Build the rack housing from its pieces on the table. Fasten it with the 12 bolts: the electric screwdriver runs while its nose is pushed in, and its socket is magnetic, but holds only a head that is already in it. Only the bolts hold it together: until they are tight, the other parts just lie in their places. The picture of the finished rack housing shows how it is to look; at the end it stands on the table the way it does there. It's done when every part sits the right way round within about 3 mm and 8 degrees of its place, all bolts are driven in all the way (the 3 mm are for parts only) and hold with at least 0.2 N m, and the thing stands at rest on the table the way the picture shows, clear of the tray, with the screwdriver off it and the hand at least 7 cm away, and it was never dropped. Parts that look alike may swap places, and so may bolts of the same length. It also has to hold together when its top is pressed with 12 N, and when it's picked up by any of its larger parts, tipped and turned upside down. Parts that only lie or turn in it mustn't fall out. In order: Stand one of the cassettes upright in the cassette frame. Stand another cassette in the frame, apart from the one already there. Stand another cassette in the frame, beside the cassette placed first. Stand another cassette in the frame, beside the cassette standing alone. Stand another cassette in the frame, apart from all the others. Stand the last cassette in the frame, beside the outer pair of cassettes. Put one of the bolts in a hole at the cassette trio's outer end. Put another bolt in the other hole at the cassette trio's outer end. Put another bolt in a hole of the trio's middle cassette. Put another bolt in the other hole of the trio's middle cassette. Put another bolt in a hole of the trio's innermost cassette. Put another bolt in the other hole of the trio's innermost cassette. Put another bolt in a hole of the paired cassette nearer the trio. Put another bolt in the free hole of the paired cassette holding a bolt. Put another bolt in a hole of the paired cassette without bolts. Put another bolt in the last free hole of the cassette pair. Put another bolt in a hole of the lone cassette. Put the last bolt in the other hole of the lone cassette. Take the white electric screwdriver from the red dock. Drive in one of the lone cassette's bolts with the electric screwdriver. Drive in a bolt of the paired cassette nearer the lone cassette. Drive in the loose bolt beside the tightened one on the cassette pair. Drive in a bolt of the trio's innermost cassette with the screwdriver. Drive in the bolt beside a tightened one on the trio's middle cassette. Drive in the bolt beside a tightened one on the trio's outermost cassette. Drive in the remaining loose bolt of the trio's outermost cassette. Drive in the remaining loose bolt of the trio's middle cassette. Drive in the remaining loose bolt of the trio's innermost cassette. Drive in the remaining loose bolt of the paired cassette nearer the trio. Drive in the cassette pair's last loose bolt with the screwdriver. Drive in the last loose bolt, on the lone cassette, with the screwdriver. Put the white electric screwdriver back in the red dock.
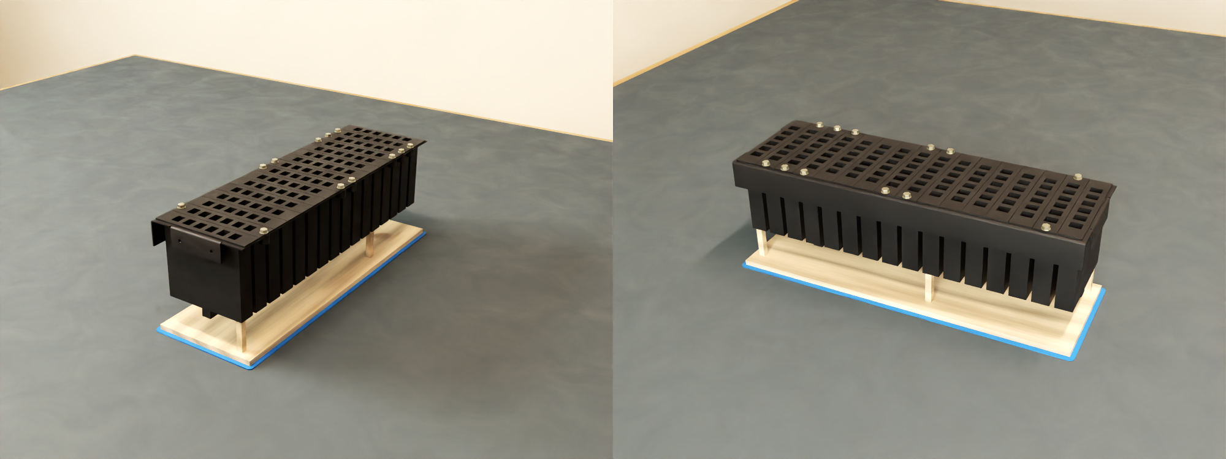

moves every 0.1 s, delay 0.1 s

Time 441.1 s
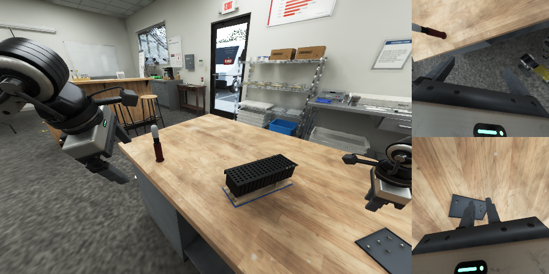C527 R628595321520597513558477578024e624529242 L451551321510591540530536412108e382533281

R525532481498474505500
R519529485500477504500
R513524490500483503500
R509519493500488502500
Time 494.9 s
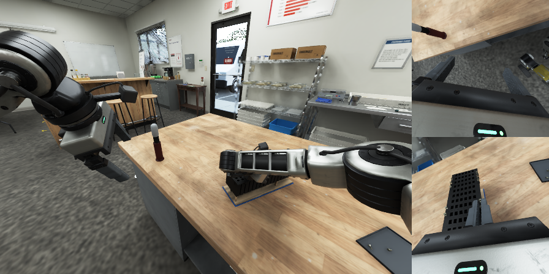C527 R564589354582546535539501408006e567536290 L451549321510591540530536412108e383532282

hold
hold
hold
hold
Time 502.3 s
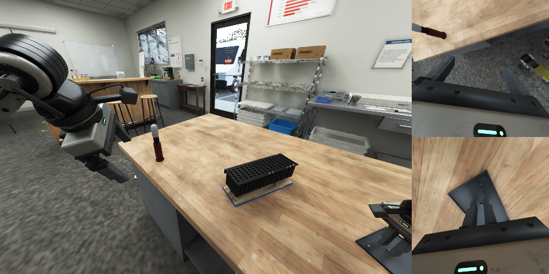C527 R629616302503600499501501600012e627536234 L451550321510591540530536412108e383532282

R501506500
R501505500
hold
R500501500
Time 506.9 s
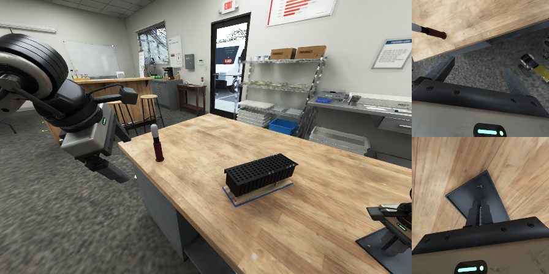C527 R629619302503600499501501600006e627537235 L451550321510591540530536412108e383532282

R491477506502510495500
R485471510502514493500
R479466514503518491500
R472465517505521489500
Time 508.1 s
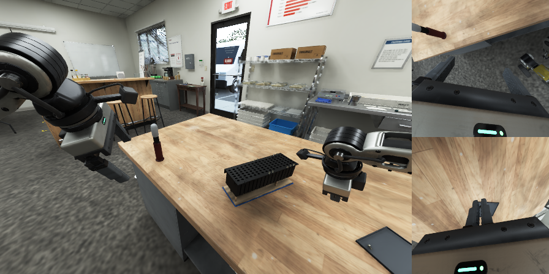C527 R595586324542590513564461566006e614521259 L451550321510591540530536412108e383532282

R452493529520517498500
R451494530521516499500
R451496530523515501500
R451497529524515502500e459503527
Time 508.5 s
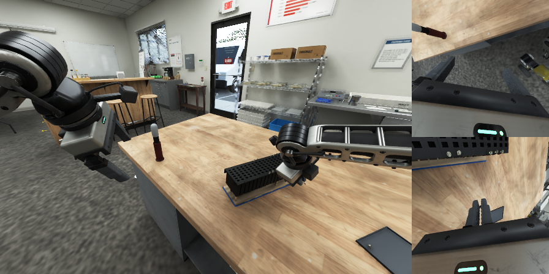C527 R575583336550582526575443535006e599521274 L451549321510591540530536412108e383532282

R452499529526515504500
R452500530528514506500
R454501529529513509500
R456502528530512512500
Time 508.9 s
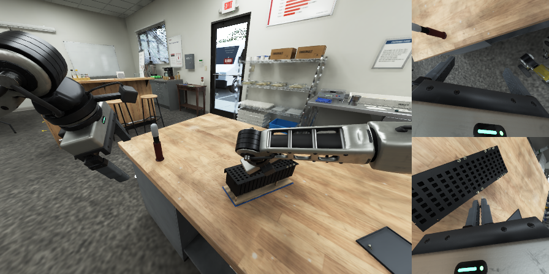C527 R554582349554572544581441496006e581524285 L451549321510591540530536412108e383532282

R459503525531511514500
R464504523531510516500
R470504520528508516500
R476505516524506515500
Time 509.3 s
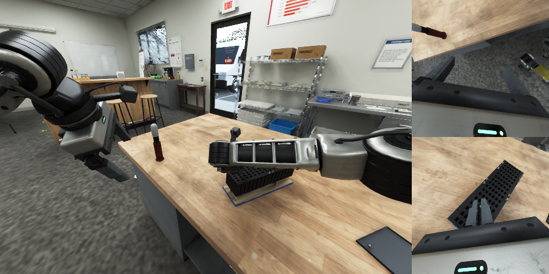C527 R537583359551558563586468460006e568531290 L451549321510591540530536412108e383532282

R483506511518505512500
R489507507513503509500
R494506503508501506500
R498504501
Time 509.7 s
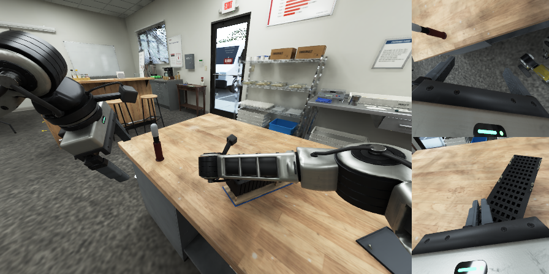C527 R529585365547548575586497448006e563538291 L451549321510591540530536412108e383532282

R500502500501500501500
hold
R500501500
hold
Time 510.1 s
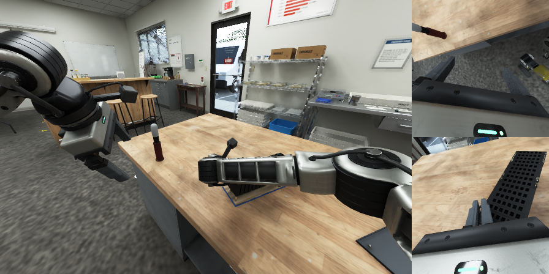C527 R528586365546546576586501448006e563539291 L451549321510591540530536412108e383532282

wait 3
R500500500500501500500
hold
hold
R500501500
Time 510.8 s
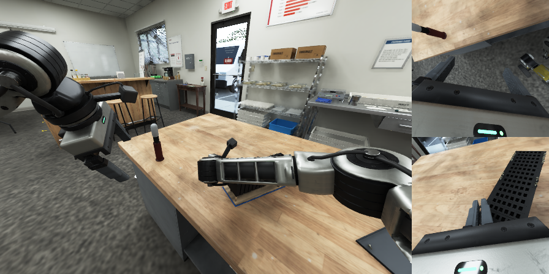C527 R528587365546546576585501448006e562539291 L451549321510591540530536412108e383532282

R499502500
R499503499
R500503499
R501503499
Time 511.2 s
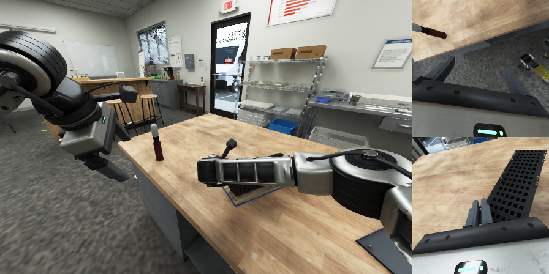C527 R528587365546546576585501448006e562539291 L451549321510591540530536412108e383532282

R501503500
R500502500
R499501500
hold
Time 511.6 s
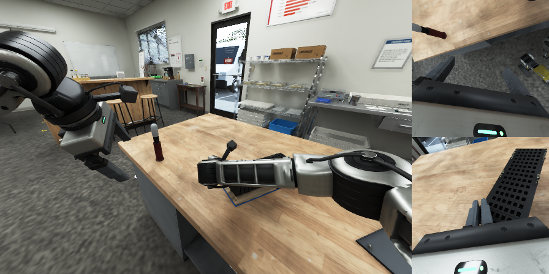C527 R528588365546546576585501448006e562540291 L451549321510591540530536412108e383532282

R500501499
R501501500
R501500500
R501499501
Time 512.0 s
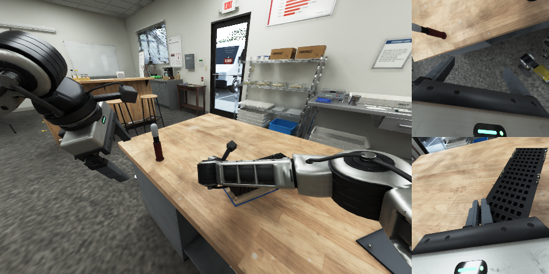C527 R528589365546546576585501448006e562540291 L451549321510591540530536412108e383532282

R500499501
R499500501
R498500501
R498500500
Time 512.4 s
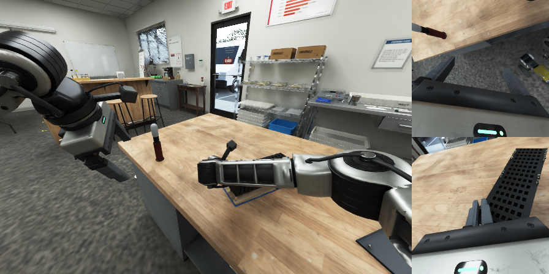C527 R528589365546546576585501447006e562540291 L451549321510591540530536412108e383532282

R498500499
R499501498
R500501498
hold
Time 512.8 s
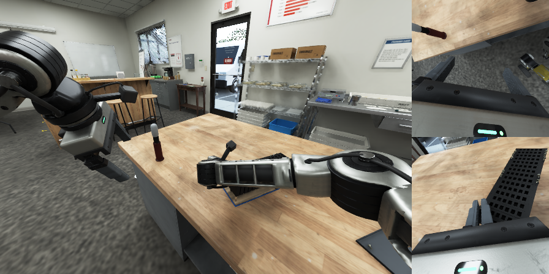C527 R528589365546546576585501447006e562540291 L451549321510591540530536412108e383532282

R501500499
hold
R501500500
R500501500
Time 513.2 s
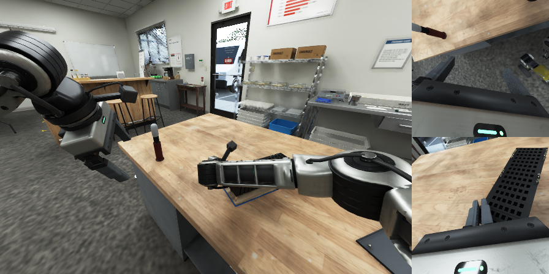C527 R528589364546546576585501448006e562540291 L451549321510591540530536412108e383532282

R499502500
hold
hold
hold
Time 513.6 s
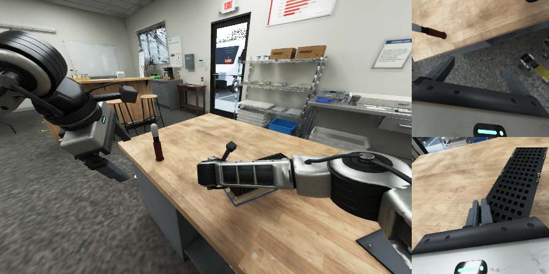C527 R528589365546546576585501447006e562541291 L451549321510591540530536412108e383532282

hold
hold
hold
hold
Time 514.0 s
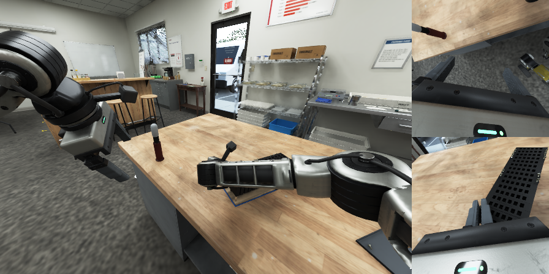C527 R528589365546546576585501447006e562541291 L451549321510591540530536412108e383532282

hold
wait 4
R500501500500500500514
R500501500500500500508
hold
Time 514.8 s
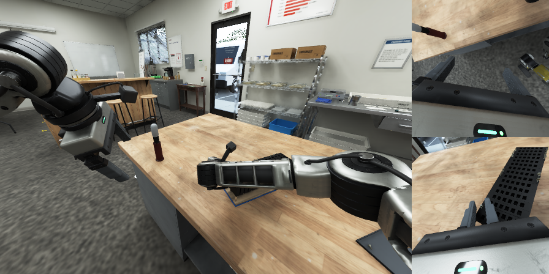C527 R528589364546546576585501448019e562541291 L451549321510591540530536412108e383532282

R499498500
R499496499
R500493497498500499500
R503491494495500498504
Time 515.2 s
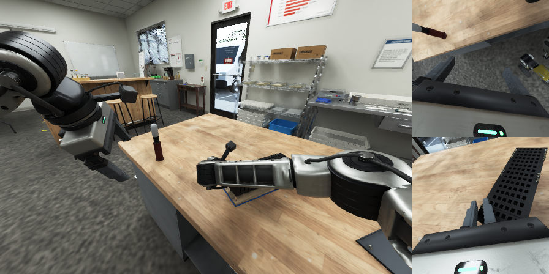C527 R528588364546546576585500448014e562540291 L451549321510591540530536412108e383532282

R509489489490501497500
R517489485484502497500
R526491480478502496500e518481497
R534493476474502496503
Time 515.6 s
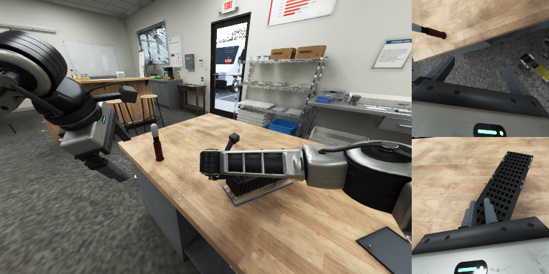C527 R533584359550557566584487447018e565536291 L451549321510591540530536412108e383532282

R541495473473501497500
R546497472473500499500
R550499472475499501500
R551501473477498503500
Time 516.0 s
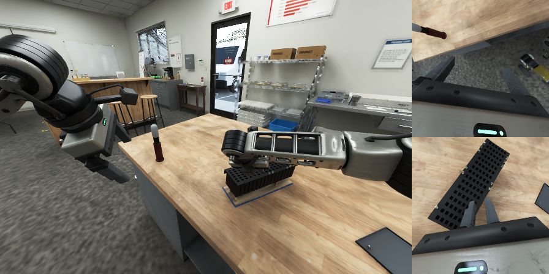C527 R550583348552576540583466457021e578530287 L451550321510591540530536412108e383533282

R550503473479498505500
R549503473481497507503
R548504471484496508500
R548505470486496509500
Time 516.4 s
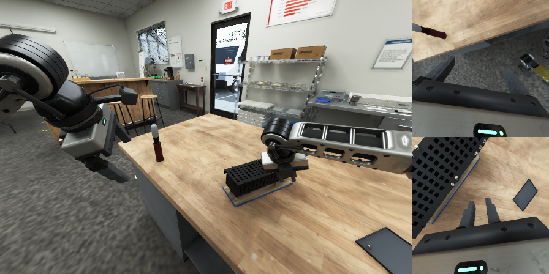C527 R571584336543588518588462472024e596529278 L451550321510591540530536412108e383533281

R548508471487496510500
R548511473488495511500
R547513474489494512500
R546515474491494513500
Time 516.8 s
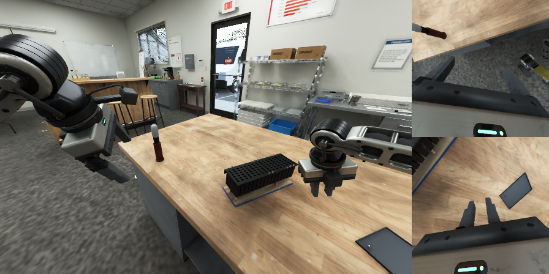C527 R592588324528596504595473485024e613531263 L451550321510591540530536412108e383533281

R544519475493493514500
R541523476495493515500
R537527479497493516500
R533531482499492516500
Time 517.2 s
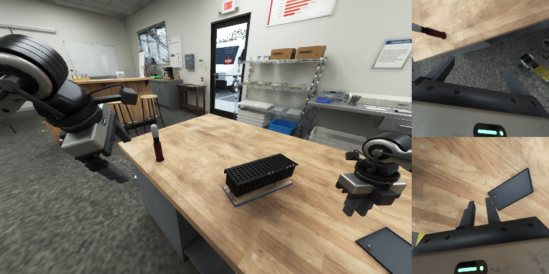C527 R610596314507600496600493496024e622536248 L451550321510591540530536412108e383533282

R527532485501493514500
R521530488502494512500
R514524492502496509500
R509519495502497506500
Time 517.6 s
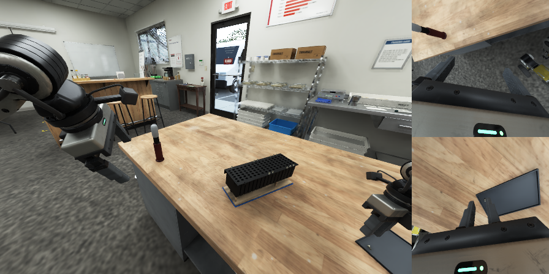C527 R620609308487599497599513506024e626542238 L451550321510591540530536412108e383533282

R504511498501498503500
R501505499
hold
R500501500500500500500
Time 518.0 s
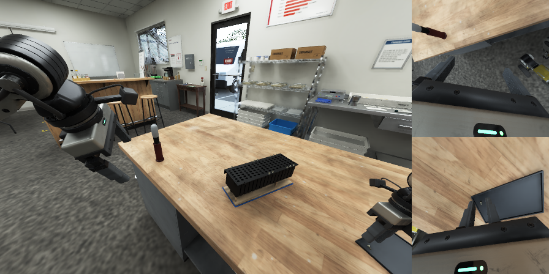C527 R622613307483598498598517508024e626544237 L451550321510591540530536412108e383533282

hold
hold
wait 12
R500500500500500500503
R499501499
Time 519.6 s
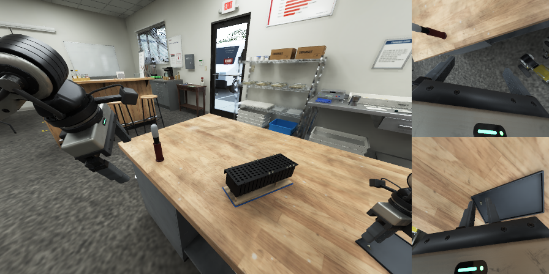C527 R622614307483598498598517508024e626544237 L451550321510591540530536412108e383533282

R499502499500501500489
R500504498500502500500
R500506498500503500496
R499506498500503500500
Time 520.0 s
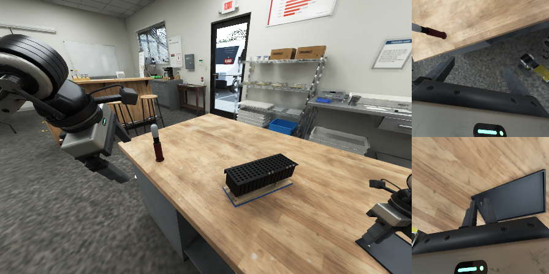C527 R621614307483598499598517507016e626544237 L451550321510591540530536412108e383533282

R499506498500502500500
R499506498500502500500
R499506499
R499505500
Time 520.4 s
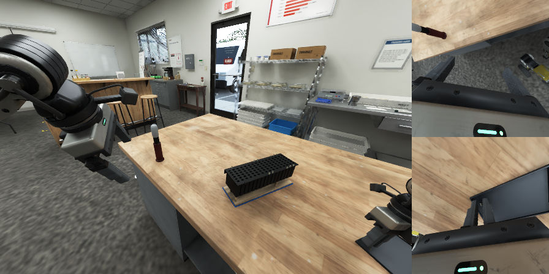C527 R621617306483598499598517503012e626545236 L451550321510591540530536412108e383533282

R499504500500500500503
R500503500
R500502500500500500496
R500502500500500500485
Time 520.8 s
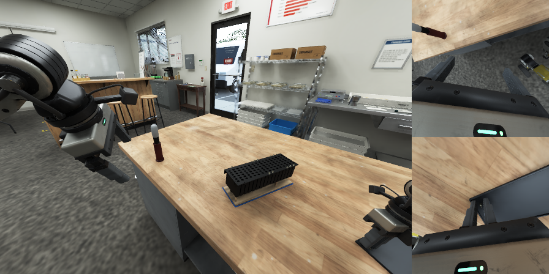C527 R621619306483598499598517503015e626545236 L451550321510591540530536412108e383533282

hold
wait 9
R500500500
R500498500
R502495499
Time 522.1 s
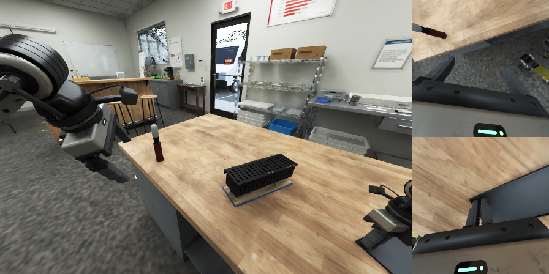C527 R621619306483598499598517503006e626545236 L451550321510591540530536412108e383533282

R504494498
R505497497
R505500498
R503503499
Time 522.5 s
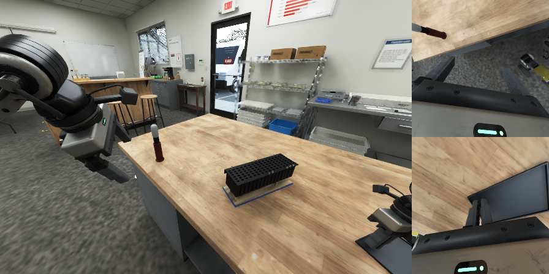C527 R623617305483598499598517503006e626545235 L451550321510591540530536412108e383533282

R502505499
R500505500
R500503500500500500514
R500502500500500500508
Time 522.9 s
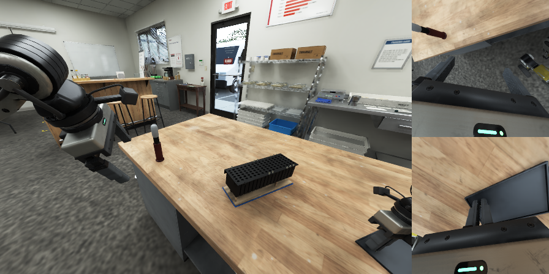C527 R623619305483598499598517503006e626545235 L451550321510591540530536412108e383533282

hold
hold
hold
hold
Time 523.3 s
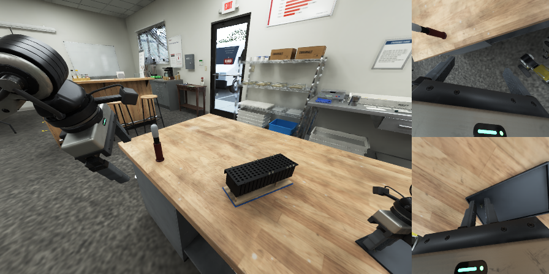C527 R623618305482598500598518503019e626545235 L451550321510591540530536412108e383533282

hold
hold
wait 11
R500501499499501499500
R500500499499502497503
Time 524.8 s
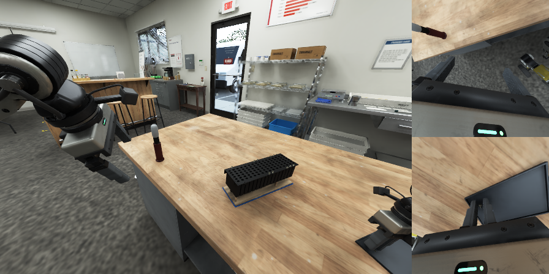C527 R623619305483599500598517502014e626545235 L451550321510591540530536412108e383533282

R500501500498504493503e500495503
R502501501498506490496
R501501502498506491500
R499502502498504493500
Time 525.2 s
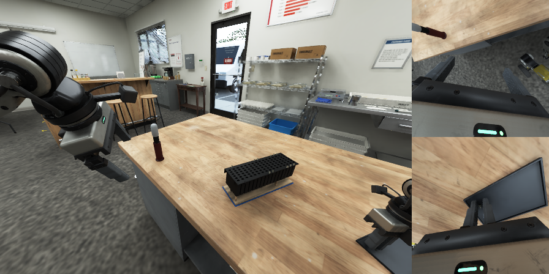C527 R624618305494600498600506496013e626543236 L451549321510591540530536412108e383532282

R499502501499503496500
R499502501500501498500
hold
hold
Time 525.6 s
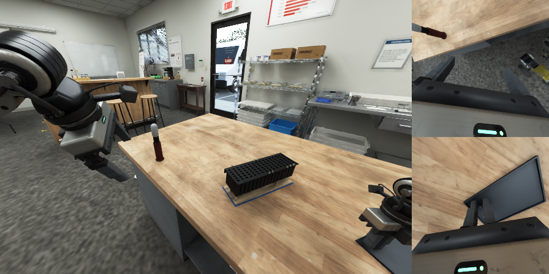C527 R624618306499600497600500492013e626543238 L451549321510591540530536412108e383532282

R499502501500500501487
hold
hold
hold
hold
